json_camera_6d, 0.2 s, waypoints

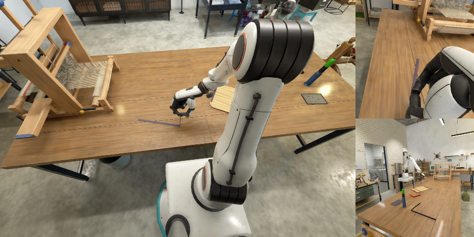R 13 -15 794, -18 82 55, -94 -30 13, 0, tips 24 58 154, 26 75 156, 9 64 89, -14 61 80, -32 59 72. Base. Camera 789, 0 -53 -85
{"arm": {"position": [0.013, -0.015, 0.794], "rotation": [-0.274, 0.496, -0.824, -0.945, -0.299, 0.135], "gripper": 0.000, "thumb": [0.024, 0.058, 0.154], "index": [0.026, 0.075, 0.156], "middle": [0.009, 0.064, 0.089], "ring": [-0.014, 0.061, 0.080], "little": [-0.032, 0.059, 0.072]}, "base": [0.000, 0.000, 0.000]}

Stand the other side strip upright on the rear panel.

{"arm": {"position": [0.013, -0.020, 0.786], "rotation": [-0.274, 0.491, -0.827, -0.941, -0.314, 0.126], "gripper": 0.000, "thumb": [0.026, 0.069, 0.149], "index": [0.029, 0.064, 0.150], "middle": [0.009, 0.064, 0.089], "ring": [-0.014, 0.061, 0.079], "little": [-0.030, 0.059, 0.072]}, "base": [0.000, 0.000, 0.000]}
